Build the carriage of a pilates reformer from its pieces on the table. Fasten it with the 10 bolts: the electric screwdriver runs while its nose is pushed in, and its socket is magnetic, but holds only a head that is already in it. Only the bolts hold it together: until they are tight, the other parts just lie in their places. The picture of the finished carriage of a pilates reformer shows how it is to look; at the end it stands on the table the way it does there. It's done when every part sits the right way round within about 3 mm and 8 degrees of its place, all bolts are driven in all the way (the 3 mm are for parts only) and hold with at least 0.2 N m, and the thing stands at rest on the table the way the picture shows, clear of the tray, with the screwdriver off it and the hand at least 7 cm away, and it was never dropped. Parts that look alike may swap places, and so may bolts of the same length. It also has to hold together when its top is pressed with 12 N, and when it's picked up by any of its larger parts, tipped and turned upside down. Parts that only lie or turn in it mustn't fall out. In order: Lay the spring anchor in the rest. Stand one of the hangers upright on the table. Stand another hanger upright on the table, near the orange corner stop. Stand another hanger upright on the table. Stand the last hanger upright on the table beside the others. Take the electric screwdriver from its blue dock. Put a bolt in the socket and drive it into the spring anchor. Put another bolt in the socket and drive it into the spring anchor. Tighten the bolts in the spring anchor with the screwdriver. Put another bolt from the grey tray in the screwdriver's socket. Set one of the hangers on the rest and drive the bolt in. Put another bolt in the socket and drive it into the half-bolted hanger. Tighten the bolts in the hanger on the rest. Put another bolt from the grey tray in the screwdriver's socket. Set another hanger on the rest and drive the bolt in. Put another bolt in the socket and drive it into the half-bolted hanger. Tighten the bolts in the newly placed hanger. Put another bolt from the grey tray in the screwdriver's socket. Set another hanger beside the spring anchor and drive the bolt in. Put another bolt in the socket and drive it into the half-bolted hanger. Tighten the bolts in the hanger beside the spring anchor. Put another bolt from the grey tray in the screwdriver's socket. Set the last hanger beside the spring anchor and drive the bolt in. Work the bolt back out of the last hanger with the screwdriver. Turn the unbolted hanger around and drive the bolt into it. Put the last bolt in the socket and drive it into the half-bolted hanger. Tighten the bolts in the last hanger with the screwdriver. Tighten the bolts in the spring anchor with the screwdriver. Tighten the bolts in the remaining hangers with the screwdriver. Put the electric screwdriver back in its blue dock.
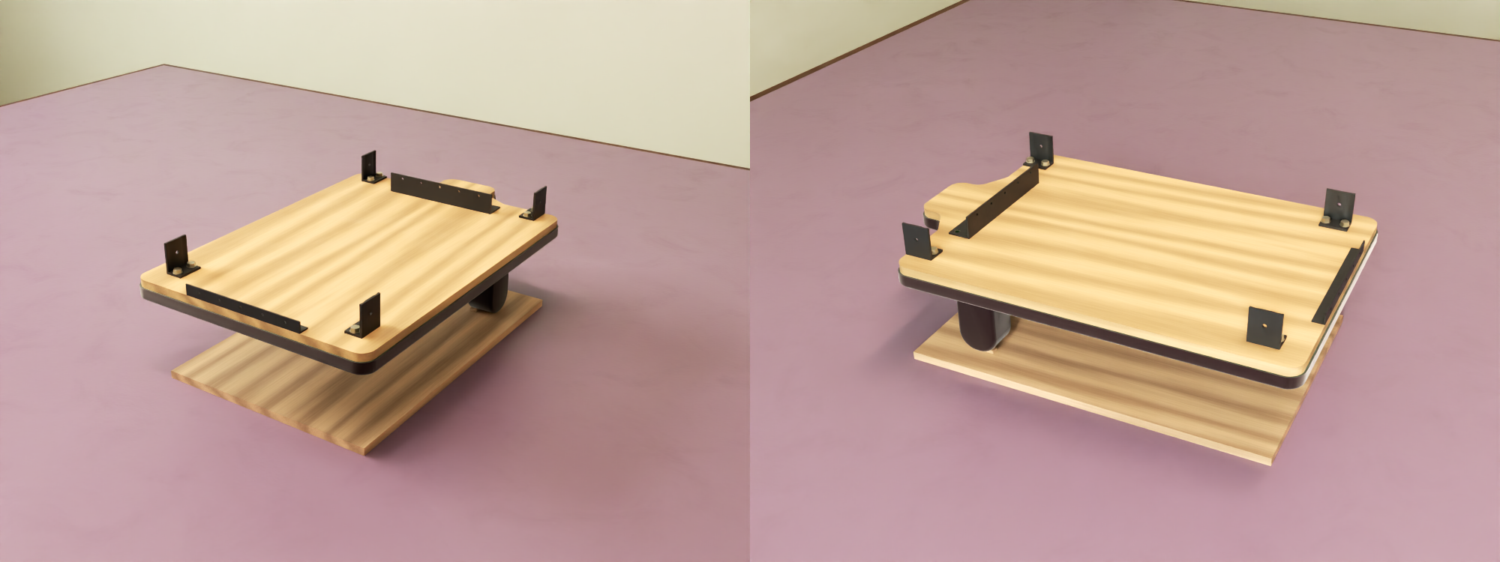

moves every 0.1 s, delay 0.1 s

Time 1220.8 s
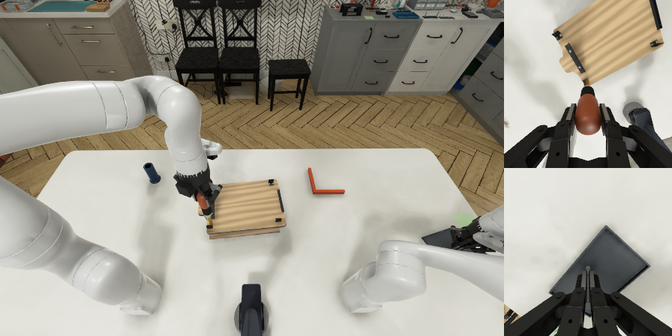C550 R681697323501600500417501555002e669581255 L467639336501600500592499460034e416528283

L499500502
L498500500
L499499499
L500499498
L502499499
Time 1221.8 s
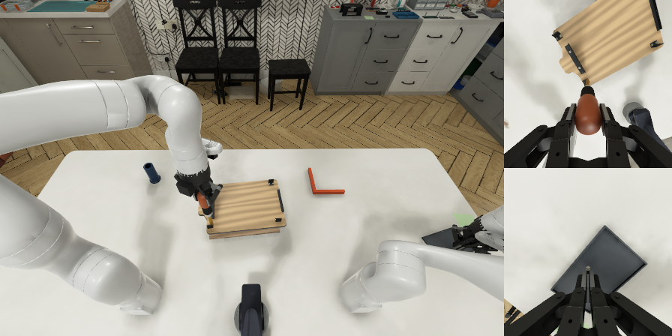C550 R681696323501600500417501555002e669580254 L467640337501600500592499460034e417528284

hold
hold
hold
hold
hold
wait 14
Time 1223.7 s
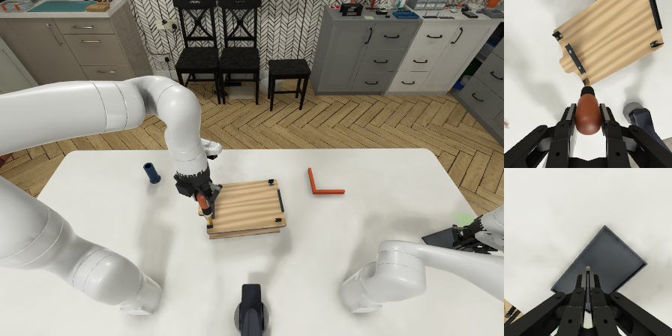C550 R681696323501600500417501555002e669580254 L466640336501600500592499461034e416528283

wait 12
L500499501
L500498501
hold
L500498500
L500499500
L500500501
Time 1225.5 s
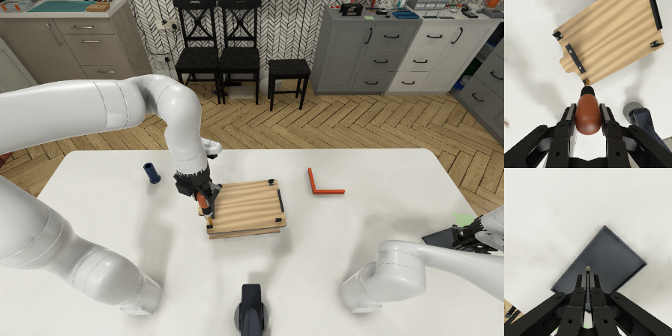C550 R681696323501600500417501555002e669580254 L466639336501600500592499461034e416528284

L500500500
L499500499
L500499498
L501499499
L502499500
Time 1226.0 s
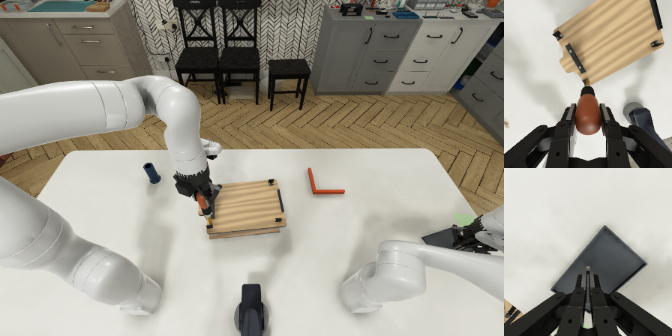C550 R681696323501600500417501555002e669580254 L466639336501600500592499461034e416528283

L502499502
L500499502
L498499501
L498500499
L500500498
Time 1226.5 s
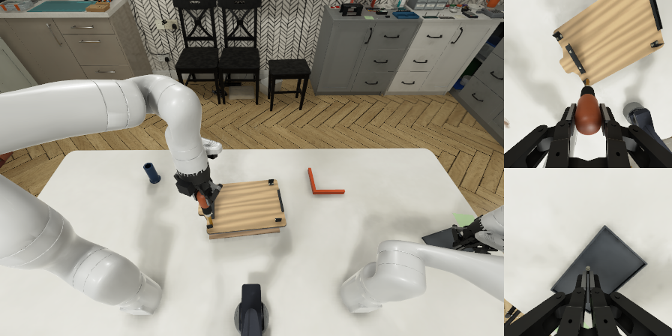C550 R681696323501600500417501555002e669580254 L466639337501600500592499460034e417528284

hold
L502499499
L501500501
L500500502
hold
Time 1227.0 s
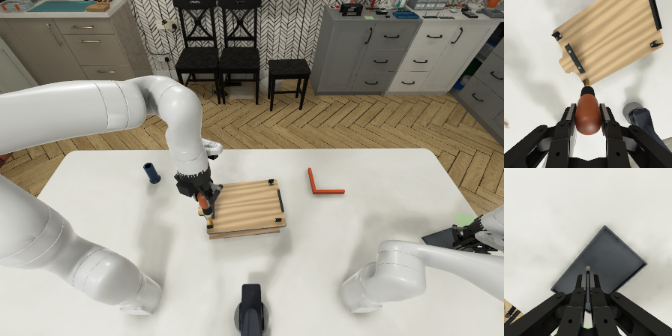C550 R681696323501600500417501555002e669580254 L467640336501600500592499460034e417528284

L499500500
hold
L499501499
hold
hold
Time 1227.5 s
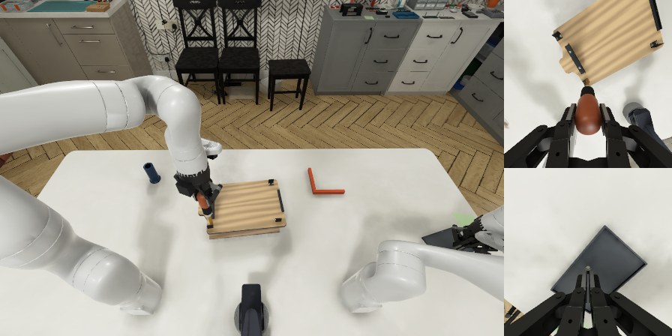C550 R681696323501600500417501555002e669580254 L467640336501600500592499461034e416528284

hold
hold
L500500500
hold
hold
hold
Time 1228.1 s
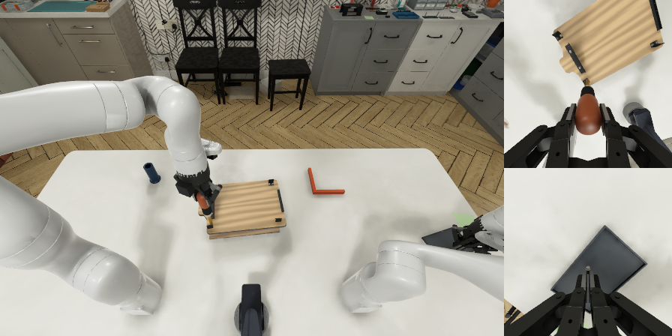C550 R681696323501600500417501555002e669580254 L466640336501600500592499461034e416528284

hold
hold
hold
hold
hold
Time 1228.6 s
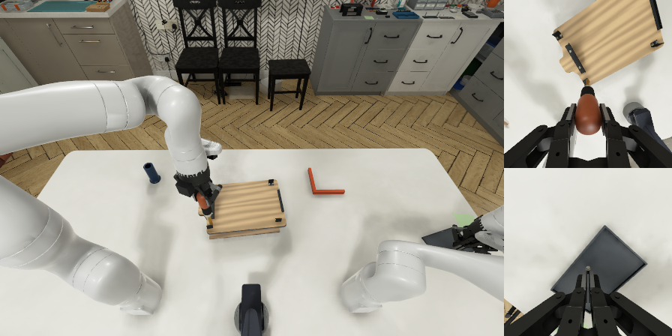C550 R681696323501600500417501555002e669580254 L466640336501600500592499461034e416528284

hold
hold
hold
hold
hold
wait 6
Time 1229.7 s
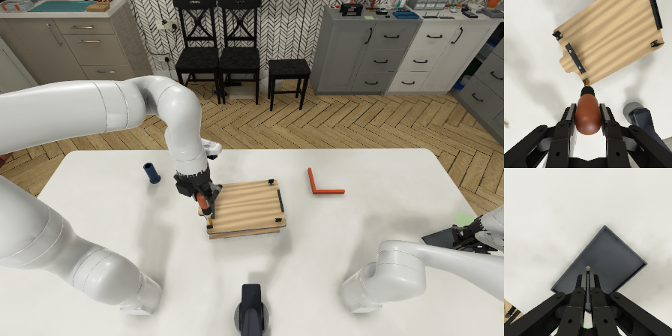C550 R681696323501600500417501555002e669580254 L466640336501600500592499461034e417528284

hold
L500501500
L500502500
L500504500
L500504500
L500504500
hold
L500503500
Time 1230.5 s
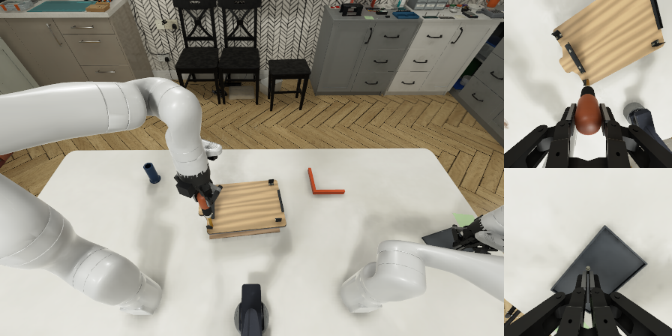C550 R681696323501600500417501555002e669580255 L466641336501600500592499461034e417528284

L500504500500500500500
hold
L499504500
hold
L499503500
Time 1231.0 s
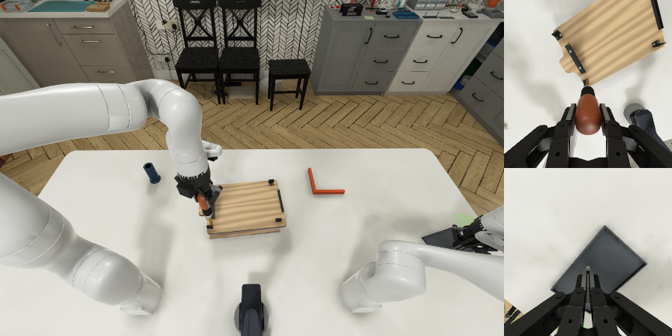C550 R681696323501600500417501555002e669580254 L466641337501600500592499460034e417528285

hold
L499504499
L499504499
hold
L500502499
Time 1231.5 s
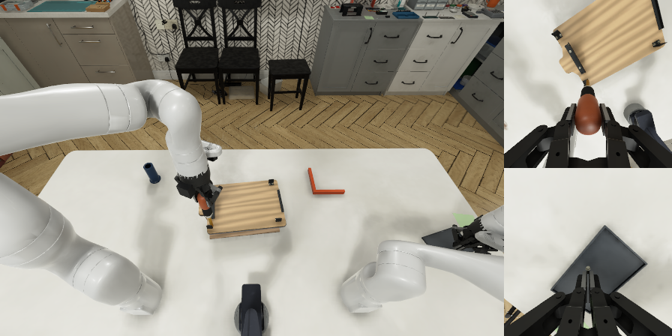C550 R681696323501600500417501555002e669580255 L466642337501600500592499461034e417528285

L500498499
L500495499
L500496499
L500496500
hold
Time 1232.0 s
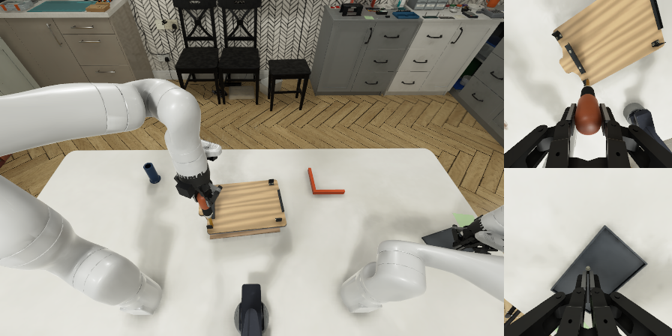C550 R681696323501600500417501555002e669580254 L466641336501600500592499461034e417528284

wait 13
L500498500
hold
hold
hold
hold
hold
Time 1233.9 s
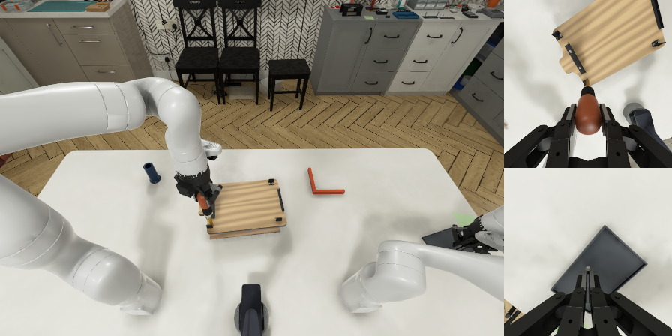C550 R681696323501600500417501555002e669580254 L467641337501600500592499461034e417528284

hold
hold
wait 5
L500497501499498501500
L501497501499496501500
L500497500500495500500
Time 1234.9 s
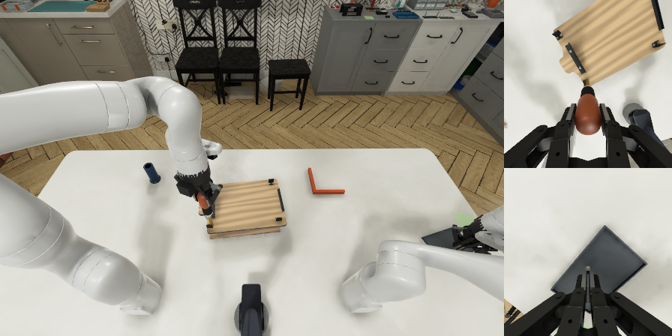C550 R681696323501600500417501555002e669580254 L467640337501600499593499462034e417528284

L500497499500496500500
L500495500500499500500
L500496501499503500500
L500496499500502500500
L500495500500497500500
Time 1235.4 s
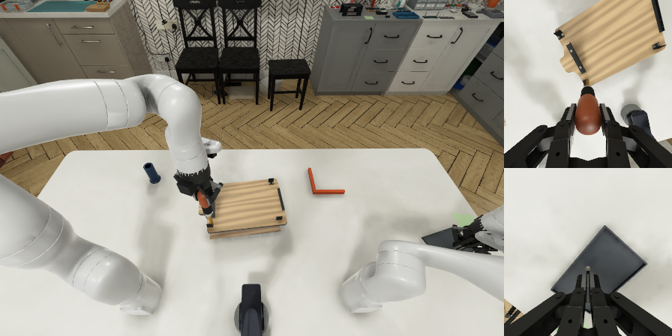C550 R681696323501600500417501555002e669580254 L467639337501600500593499464034e417528284

L500490500
L500485501
L500483501500500501500
L500484502
L500488502
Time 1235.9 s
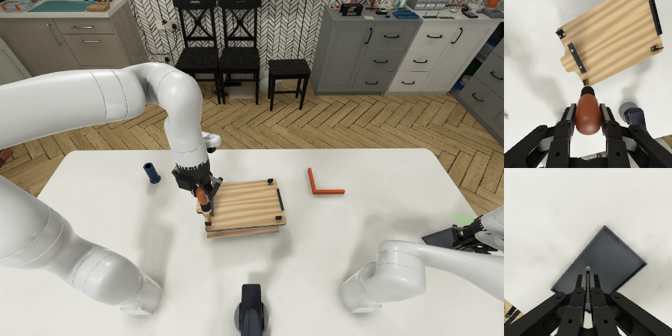C550 R681696323501600500417501555002e669580254 L467634337499600498594500467034e417528284

hold
hold
hold
hold
hold
hold
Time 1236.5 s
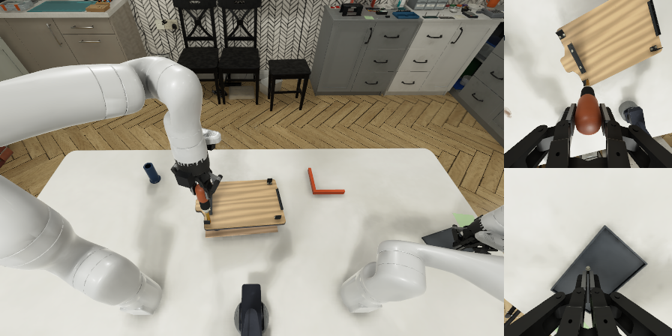C550 R681696323501600500417501555002e669580254 L466632337499600498594500467034e417528284

hold
hold
hold
hold
hold
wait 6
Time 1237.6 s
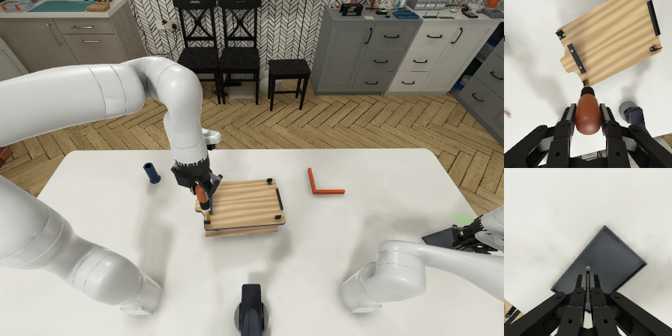C550 R681696323501600500417501555002e669580254 L466632337499600498594500467034e417528284

hold
hold
hold
hold
hold
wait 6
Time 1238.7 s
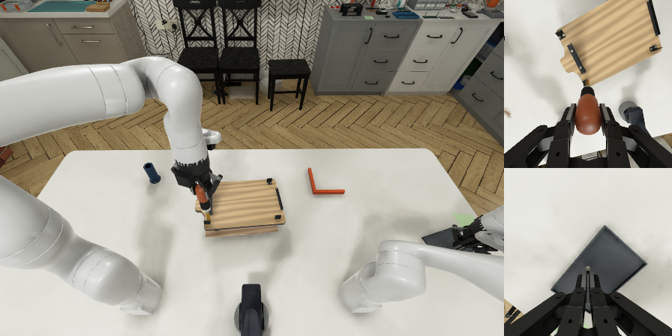C550 R681696323501600500417501555002e669580254 L466632337499600498594500467034e417528284

hold
hold
hold
hold
hold
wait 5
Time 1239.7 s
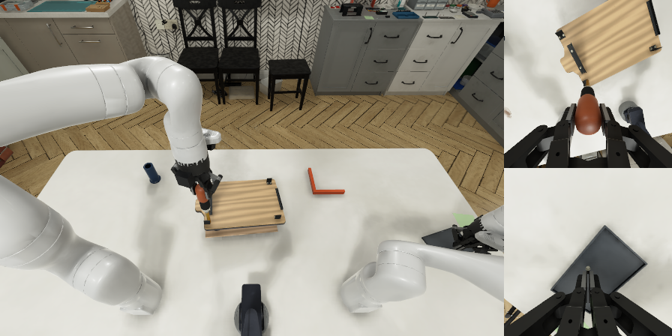C550 R681696323501600500417501555002e669580254 L466632337499600498594500467034e417528284

hold
hold
hold
hold
hold
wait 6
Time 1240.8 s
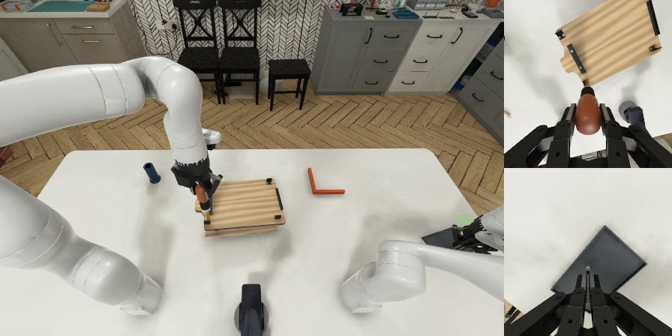C550 R681696323501600500417501555002e669580254 L466632337499600498594500467034e417528284

hold
hold
hold
hold
hold
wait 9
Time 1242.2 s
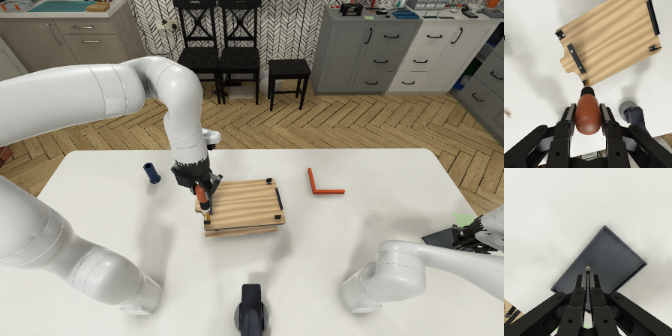C550 R681696323501600500417501555002e669580254 L467632337499600498594500467034e417528284

hold
hold
hold
hold
hold
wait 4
